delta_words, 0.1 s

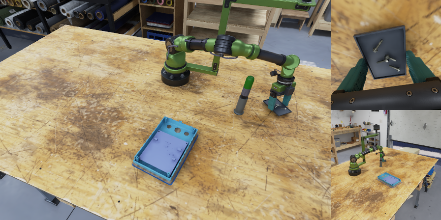R 545 693 704, 7 98 -19, 94 0 34, 78. Camera 1481, -1 72 70, 100 2 0

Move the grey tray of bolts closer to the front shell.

R right 1 up 7 tipaway 0 close 10
